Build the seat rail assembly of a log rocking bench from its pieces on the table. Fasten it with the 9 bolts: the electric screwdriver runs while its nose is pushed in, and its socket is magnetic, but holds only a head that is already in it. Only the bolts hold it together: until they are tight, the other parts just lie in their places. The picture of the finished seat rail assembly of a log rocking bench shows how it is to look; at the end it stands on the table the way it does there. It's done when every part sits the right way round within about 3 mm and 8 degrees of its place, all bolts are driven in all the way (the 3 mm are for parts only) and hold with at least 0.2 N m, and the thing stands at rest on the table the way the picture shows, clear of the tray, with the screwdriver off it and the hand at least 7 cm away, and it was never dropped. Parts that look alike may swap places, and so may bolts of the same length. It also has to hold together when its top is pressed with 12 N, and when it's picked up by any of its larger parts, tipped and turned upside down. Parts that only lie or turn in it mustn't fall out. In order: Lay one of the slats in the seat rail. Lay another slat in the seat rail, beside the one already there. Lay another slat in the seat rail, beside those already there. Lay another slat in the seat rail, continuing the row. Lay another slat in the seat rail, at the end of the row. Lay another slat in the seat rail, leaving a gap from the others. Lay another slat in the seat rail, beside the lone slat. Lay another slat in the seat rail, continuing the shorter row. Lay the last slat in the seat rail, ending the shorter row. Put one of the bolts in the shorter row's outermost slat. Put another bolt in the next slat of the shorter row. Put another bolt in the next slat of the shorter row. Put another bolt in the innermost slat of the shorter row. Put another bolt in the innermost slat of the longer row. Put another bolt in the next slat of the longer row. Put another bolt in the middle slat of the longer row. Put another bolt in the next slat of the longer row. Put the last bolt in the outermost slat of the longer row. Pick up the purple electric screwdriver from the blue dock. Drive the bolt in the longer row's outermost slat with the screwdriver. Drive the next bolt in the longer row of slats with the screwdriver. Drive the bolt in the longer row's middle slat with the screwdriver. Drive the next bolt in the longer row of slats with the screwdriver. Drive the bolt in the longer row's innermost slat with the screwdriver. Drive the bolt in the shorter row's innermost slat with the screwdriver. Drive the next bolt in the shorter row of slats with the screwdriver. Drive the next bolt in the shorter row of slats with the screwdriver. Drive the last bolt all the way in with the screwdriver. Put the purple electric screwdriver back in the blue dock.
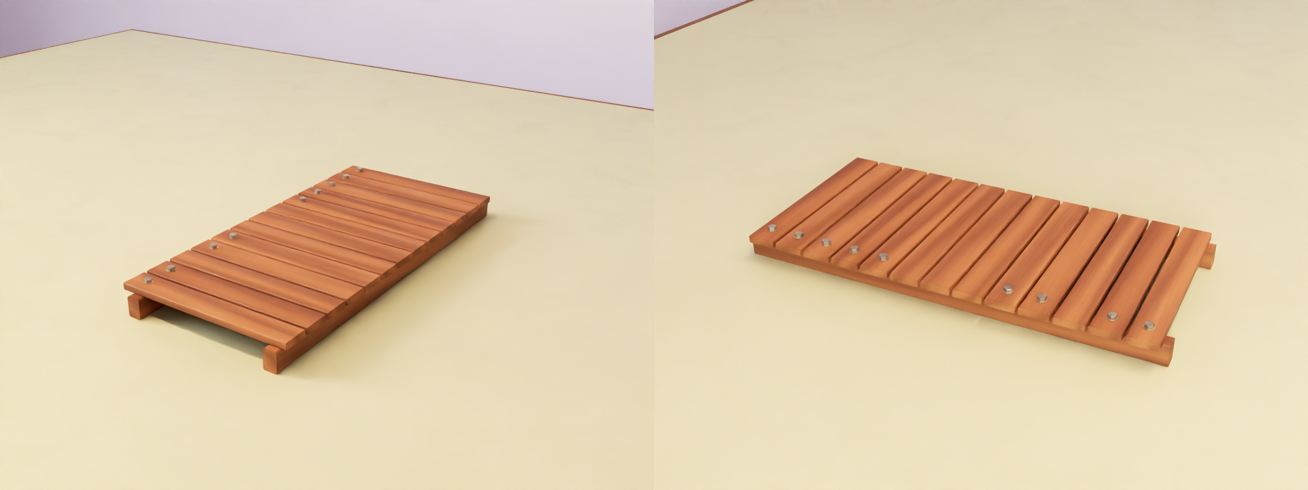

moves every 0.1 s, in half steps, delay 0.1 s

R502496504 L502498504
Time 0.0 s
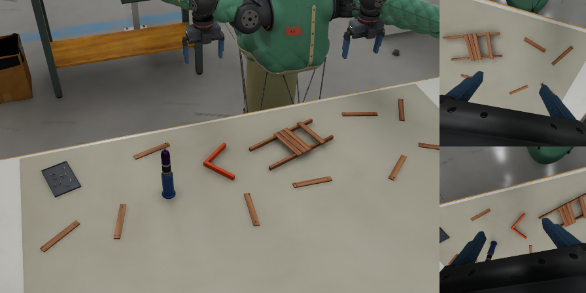C542 R487749641500600500596500528110e412713740 L624745644500600500596500528110e726745692

hold
hold
hold
hold
hold
L501496501
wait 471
R500498503 L502498504
hold
hold
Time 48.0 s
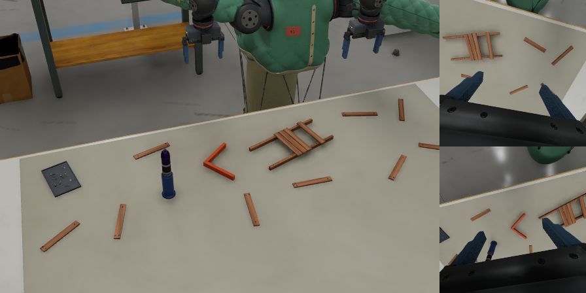C542 R487749641500600500596500528110e412713740 L624745644500600500596500528110e726745692

Re500488486 L501498501e498498496
R503498503
Re497484486 L502498504e501492496
hold
Re494480486 Le503488497
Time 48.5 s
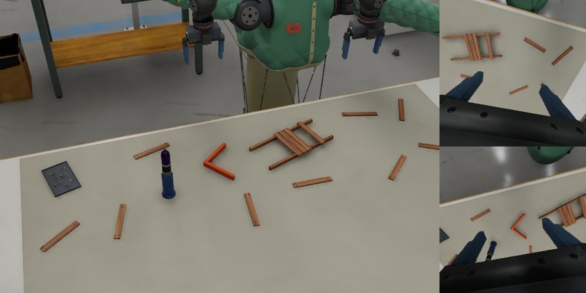C542 R487749641500600500596500528110e411711740 L624745644500600500596500528110e727744693

Re492480485
Re491476483
Re491478483
R500498503e492478485 L501500501
Re494476483
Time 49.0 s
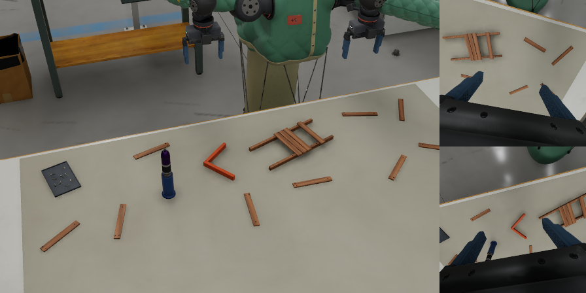C542 R487749641500600500596500528110e408706739 L624745644500600500596500528110e729739693

Re495476485
Re495476485
Re495476485
Re495476485
Re497476483
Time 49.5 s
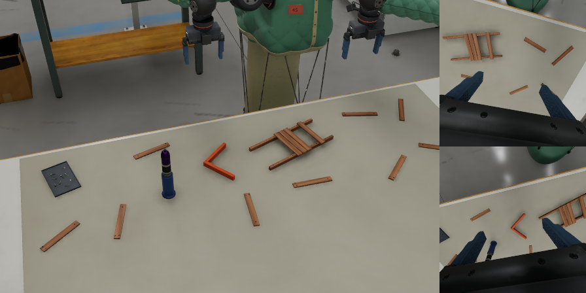C542 R487749640500600500596500528110e406700738 L624746643500600500596500528110e731734693

Re498478484 L502496504
R502496504e498480484
Re498482484
hold
Re498488484
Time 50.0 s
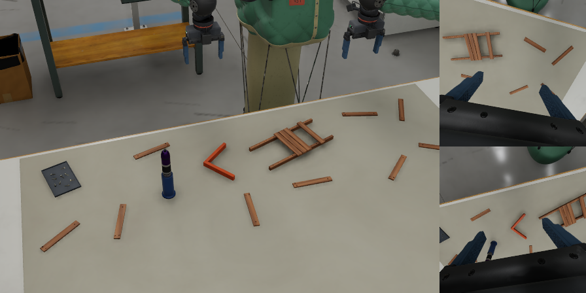C542 R487749641500600500596500528110e405692737 L624746644500600500596500528110e733729694

R500494503
Re498488484
L502498504
hold
hold
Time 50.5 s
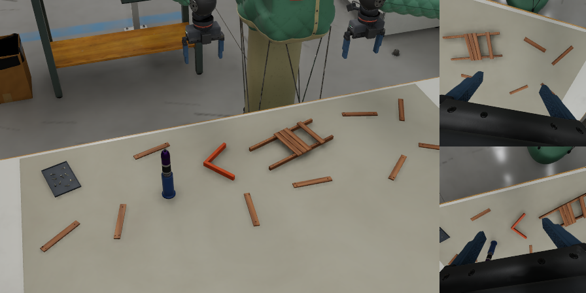C542 R487749641500600500596500528110e405688737 L624745644500600500596500528110e733727694

hold
hold
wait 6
B500499500
B500495500
B500490500
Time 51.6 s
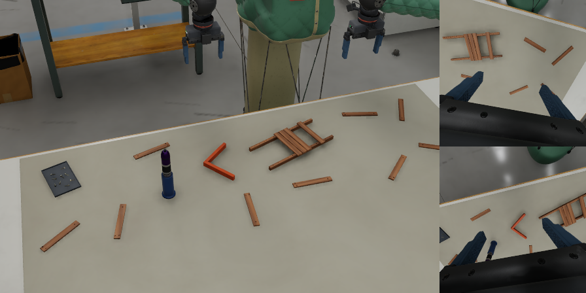C542 R487749640500600500596501528110e405688737 L623745644500600500596500528110e733727694

B500484500
B500478500
B500472500
B500468500
L503496503 B500463501
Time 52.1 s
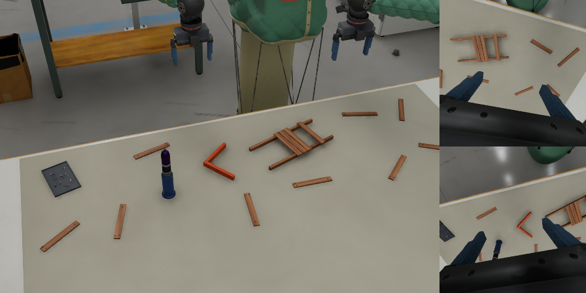C542 R476749637500600500596500528110e395688734 L612745640500600500596500528110e723727691

B500458501
B500455500
B500452500
B500450500
B500447500
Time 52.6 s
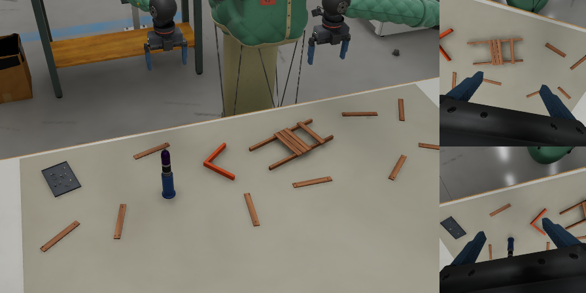C542 R454749630500600500596500528110e374688727 L590745634500600500596500529110e702727685

B500447500
B500446500
B500447500
B500448501
B500449501
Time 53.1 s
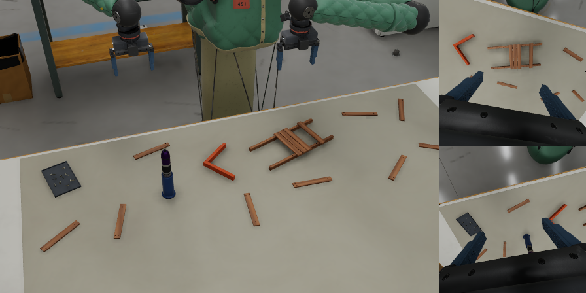C542 R426749622500600500596500528110e347688719 L563745626500600500596500529110e675727678

B500452500
B500454500
B500458500
B500464500
B500468500
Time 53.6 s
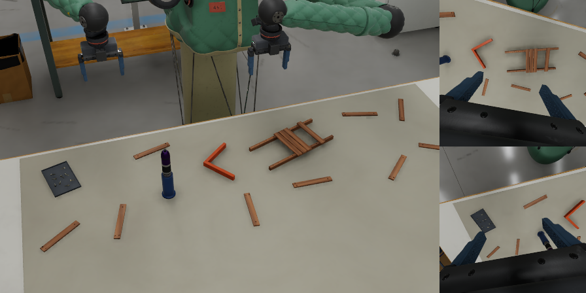C542 R403749615500600500596500528110e323688712 L539745619500600500596500529110e651727671

B500472500
B500478500
B500483500
B500489500
hold
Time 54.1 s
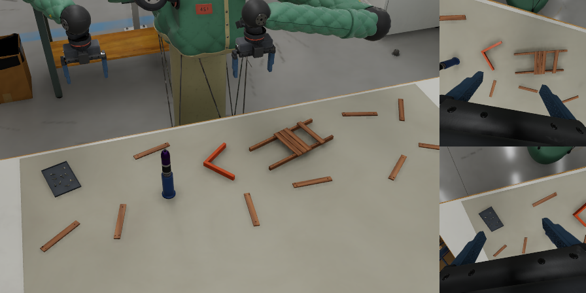C542 R391749612500600500596500528110e309688708 L528745615500600500596500529110e638727667

hold
hold
hold
hold
hold
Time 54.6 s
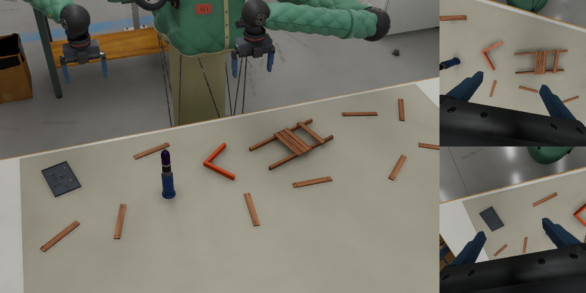C542 R391749612500600500596501528110e308688707 L528745615500600500596500529110e637727667

hold
hold
hold
hold
hold
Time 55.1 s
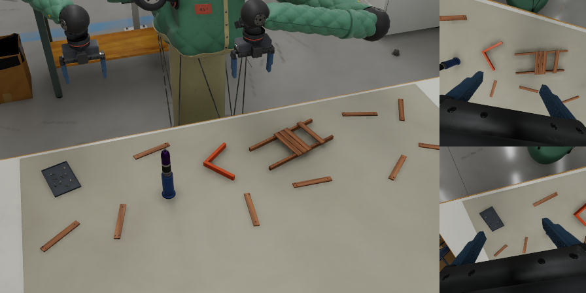C542 R391749612500600500596500528110e308688708 L527745615500600500596500529110e637727667

hold
hold
hold
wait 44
L499498504500498503500
L495498509503498506500e499504499
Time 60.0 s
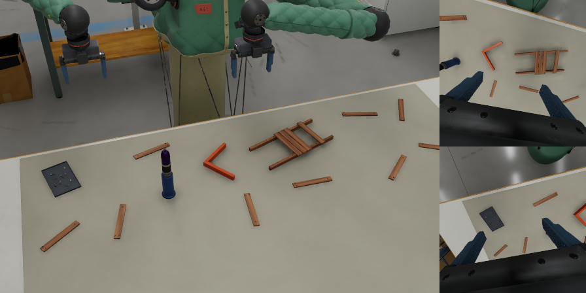C542 R391749612500600500596500528110e308688708 L527745615500600500596500529110e637727667

L492498512505496510500
L489498512505494513500e501504501
L485498513506494517500e504500504
L481498518508492518500e506502505
Re500506486 L478496521511490521500e506508505
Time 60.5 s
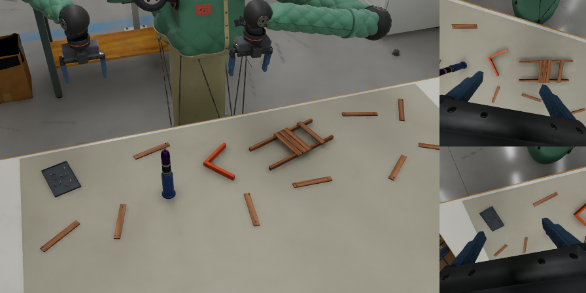C542 R391749612500600500596500528110e308689708 L524746618488599505594509533110e638727668

L474490522514488524500e507506507
Re500502486 L471488525515484528500e512506511
L470488526518482531500e513512512
Re500498486 L468474525521480533500e515504514
L467476527525478535500e516512515
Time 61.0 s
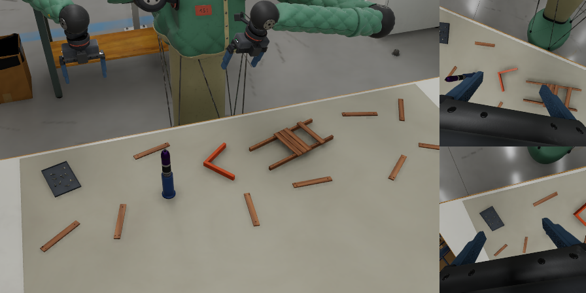C542 R391749612500600500596500528110e308689708 L516743624464592515584525549110e642727672

Re498500484 L464462524527476536500e516504515
L465460522530472539500e519512518
Re500500486 L468444517534470540500e520506519
L472444515538468541500e521514522
L476434508542464542500e522516523
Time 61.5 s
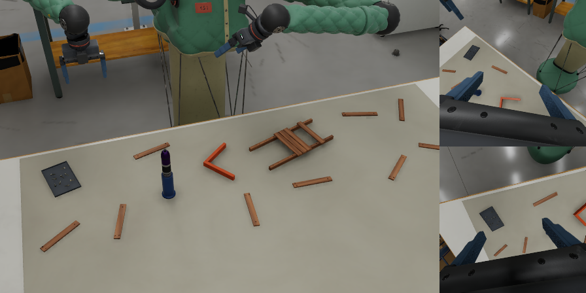C542 R391749612500600500596500528110e308687707 L506732628431568524558532575110e648727677

Re500506486 L482422499547462544500e523508525
L491422489551462545500e522510526
Re501520487 L501420476555460543500e522516526
L512412464558458543500e522510529
L524422454562458545500e522516529
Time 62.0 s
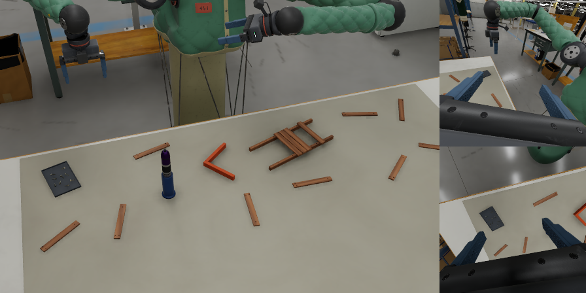C542 R391749612500600499596500528110e308687708 L503712625404525515517505598110e656728686

Re501510487 L536418441565456547500e524510530
L549436433567458546500e522516532
Re501518487 L563446424571458544500
L576454415574456544500e522508535
Re501520484 L589480414577456547500
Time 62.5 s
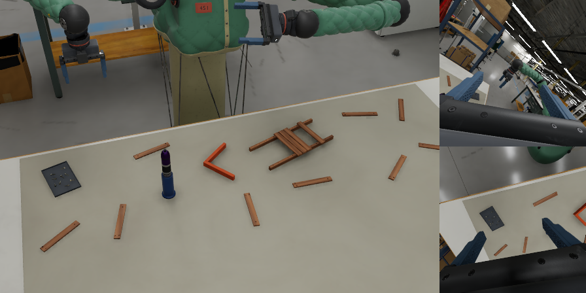C542 R391749612500600499596500528110e308687708 L516694606403486478489445583110e663729696

L599490415575456546500e522506537
Re500520486 L608522417578456546500
L614530425578456546500e520504538
Re502520486 L617560434578456546500
L617566445579456544500
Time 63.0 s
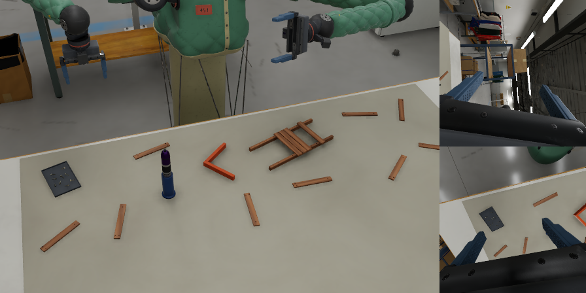C542 R391749612500600500596500528110e308690708 L543698584430484430502402521110e670731707

L613580464578456543500
L610598479576456541500e515512531
L602598494574458541500
L595600507572456540500
L587598518571456539500
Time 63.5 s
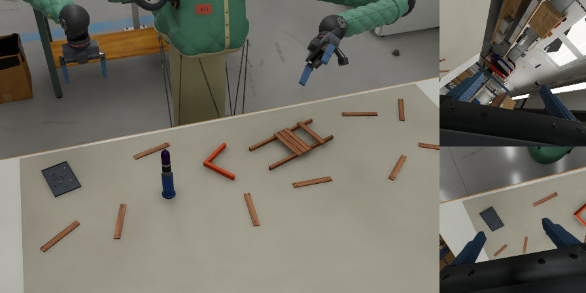C542 R391749612500600500596500528110e308689708 L572722576463521410544418463110e675732718

L577590526565456536500
L572584534563454535500
L567576543559454531500
L561568549555454529500e500508503
Re501508484 L555560552552454527500
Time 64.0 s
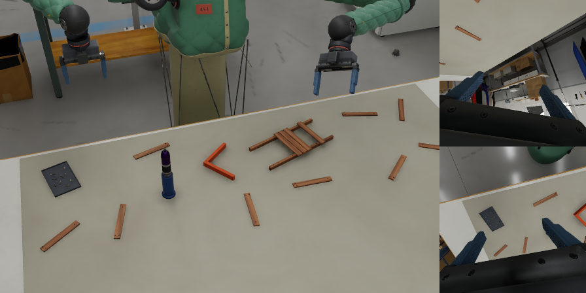C542 R391749612500600500596500528110e308689708 L592745585485563424583465455110e677732724

L550552555549458521500
L546546559547460517500
L540534560544462514500
L537530562541462511500e498506496
L537522560538464509500
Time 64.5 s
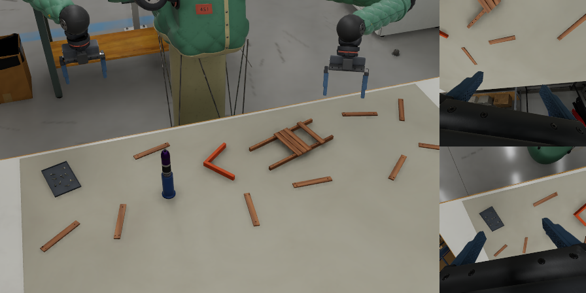C542 R391749612500600500596500528110e308689708 L604758600495588453599496484110e678733726

L537516557534468507500
L534508554533472506500
L531504551530474503500
L528498546526476502500
L527496542523480502500e500504497
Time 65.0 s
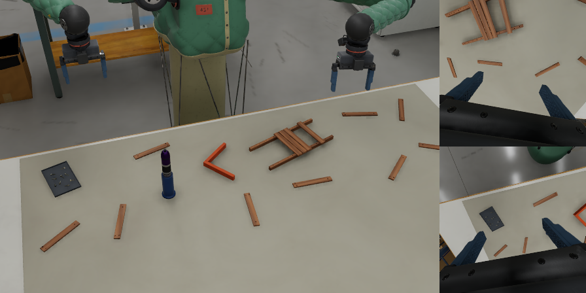C542 R391749612500600500596500528110e308689708 L613761614499598481599503512110e679733729

Re501504484 L522496537520484502500
L521496533518486501500e498504496
L518492528514488500500
L514496524511490500500
L510492515508494500500
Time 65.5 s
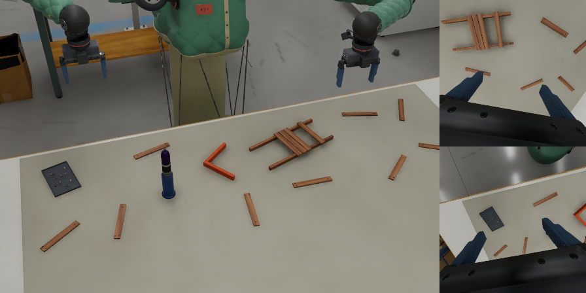C542 R391749612500600500596500528110e308689708 L618760623500600497596501526110e679733731

L507496510506496500500
L503498506
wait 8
R500498503
R501498499497498500500
R501500493493498499500
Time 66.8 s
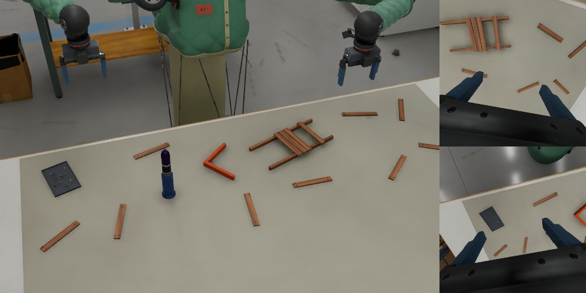C542 R391749612500600500596500528110e308689708 L619760624500600501596500529110e679732731

R504502487491496497500
R505506480489494498500e497516483
R506508473483492498500
R507506466479490496500
R510506460476488497500
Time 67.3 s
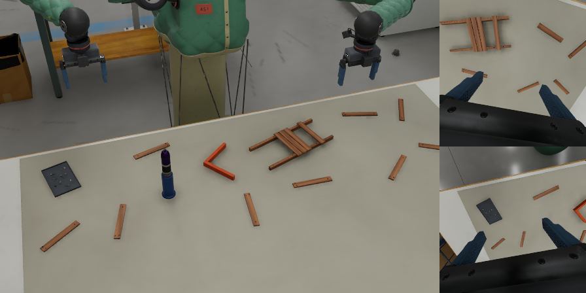C542 R392751606502599490595502532110e307691707 L619760624500600501596500529110e679732731

R514506453472484495500
R515504449469482495500
R519500444466480495500
R525498441462476497500
R530492438458474499500
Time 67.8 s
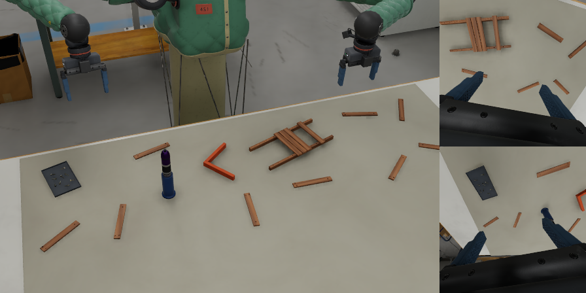C542 R395753592509594466589508545110e306699705 L619760624500600501596500529110e679732731

R536486438455472499500
R542480438452470499500
R548472443450468500500
R556466446446462502500e496566469
R564458453442460503500
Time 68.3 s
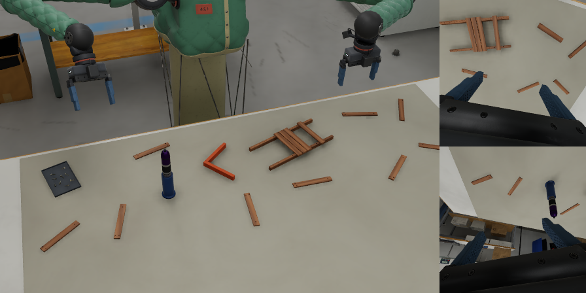C542 R405750575523573436574529560110e305708701 L619760624500600501596500529110e679732731

R571450462439460506500e502566466
R578444472434456509500
R580436482432456511500
R582428494427454514500
R582428506421454520500
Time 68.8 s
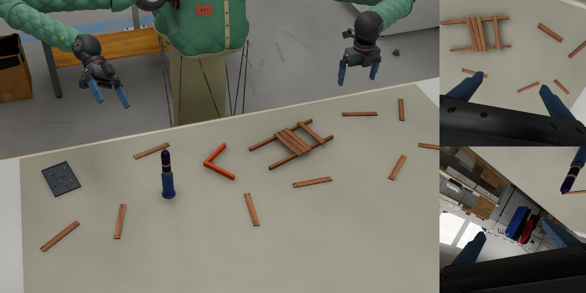C542 R424737564549534420547568557110e305721695 L619760624500600501596500529110e679732731

R578428516420456524500e514568456
R577430526416456525500e517562453
R573436536413458528500 Le497506492
R571452547410462531500
R570464557409462533500
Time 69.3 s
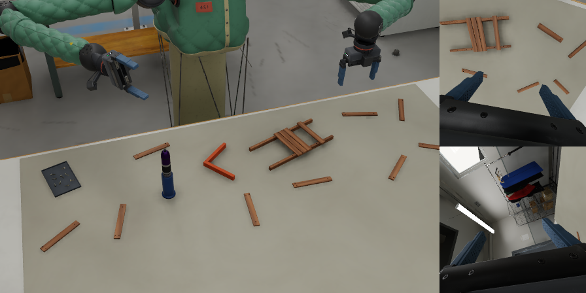C542 R445718568577493437511599503110e308733686 L619759624500600501596500529110e679732731

R569480564411462534500
R566490567409462536500
R562510569409462536500e529532442
R557526567411460534500e531524441 Le497504492
R556538569404456539500
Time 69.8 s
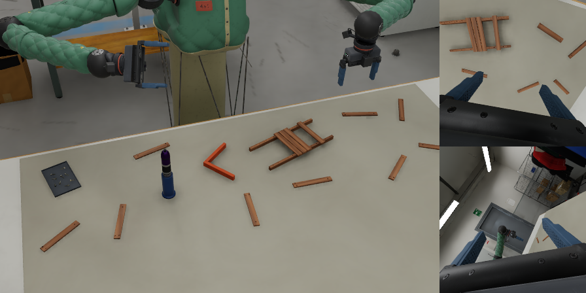C542 R463715583596485477494572431110e313742675 L619760624500600501596500529110e679733731

R549548562405456540500e539510435
R536566550416458540500
R525570537423458538500e538506442
R515574525428458536500
R505574515432458538500e539498444
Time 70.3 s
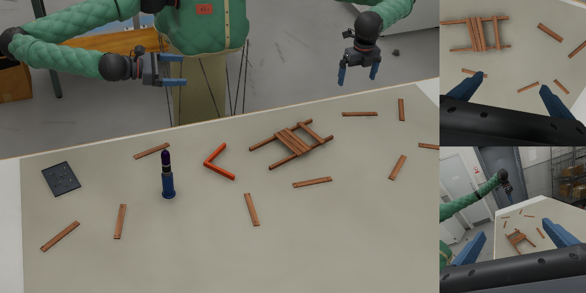C542 R474731597597519517517500401110e321745662 L619760624500600501596500529110e679733731

R495576506436458539500 Le497504492
R489566495440458540500
R480560487445460539500
R475558480450462538500
R469546471455464540500e539492452
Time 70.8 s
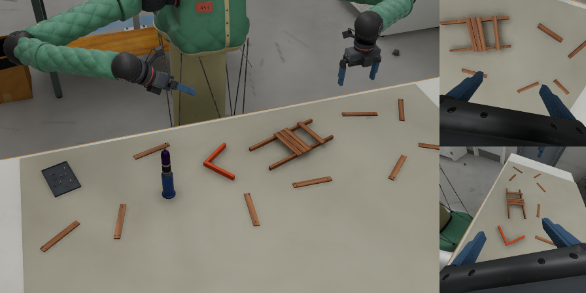C542 R472751597573563527559462429110e329742651 L619760624500600501596500529110e679732731

R468536467460466540500 Le498502490
R468526467464468538500e535486459
R465516467469472536500
R465510467473474535500
R466506469477476533500
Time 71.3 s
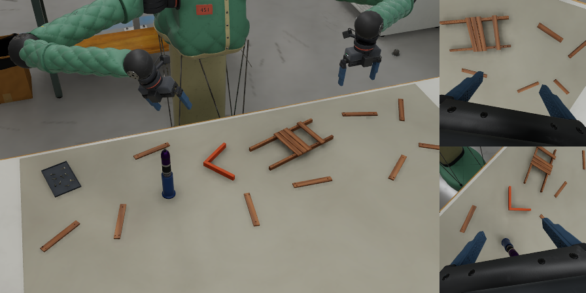C542 R463761587539591517589469466110e336738642 L619760624500600501596500529110e680732731

R471500470481480529500e529484472
R472496474484484526500 Le497508489
R475494477487486523500e523486478
R480494481489490520500 Le495514487
R484486485489492517500e519486482
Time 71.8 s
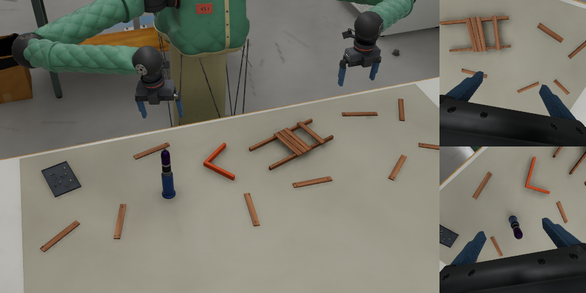C542 R455762579511599505599490487110e341734637 L619760624500600501596500529110e680732732

R486496492492492514500
R490494493495494509500
R494490495496498504500
R496496499
hold
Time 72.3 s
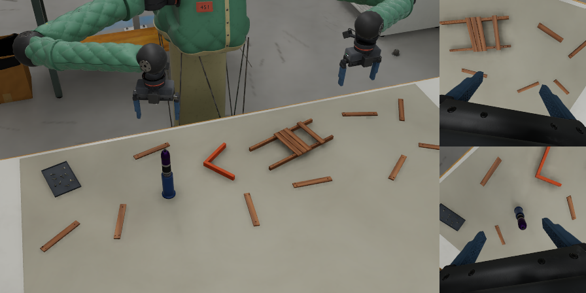C542 R452760576500600499600500493110e343732635 L619760624500600501596500529110e679733731

hold
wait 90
L496502496500502500460
L484516482500506500460
L471534464500518500460
L460548446500538500460
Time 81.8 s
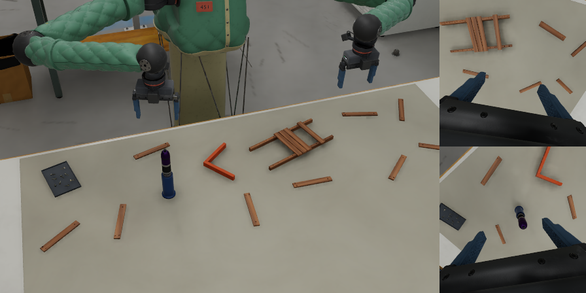C542 R451760576500600499600500493110e343732635 L617762621500600501597500525091e679734729

L455558436499554499460
L453564434497560500474
L453566434499562501500e462528423
L453566434500564500500
L448566432497564500500
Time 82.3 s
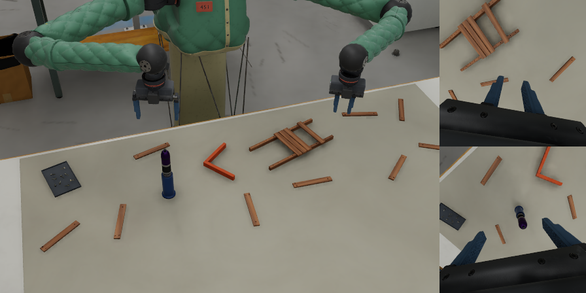C542 R451760575500600499600500493110e343731635 L605780603500600501597500474035e671741712

L445566430497564500500
L450562431497562500500
L450562434499562499500
L453568436499562499500e445526430
L460574443499562501500
